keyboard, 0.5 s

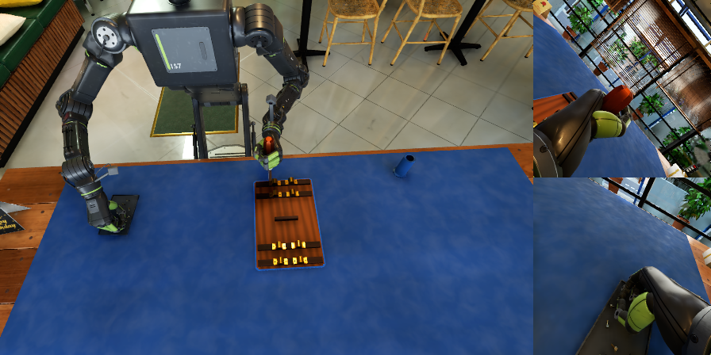R -497 821 346, 25 97 3, 12 0 -99, 0, tips 18 38 106, 20 51 108, 7 44 69, -10 41 62, -21 40 56. L -54 624 442, -71 -3 -71, -71 10 70, 0, tips 35 -63 103, 20 -37 69, 5 -36 69, -9 -32 65, -22 -30 63. Base. Camera 824, -2 85 53, 100 2 0

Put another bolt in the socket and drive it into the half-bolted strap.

R> r14 w1 thumb -1 0 -1 middle 0 1 -4 ring 0 0 -2 little 0 1 -2 L> middle 1 0 1
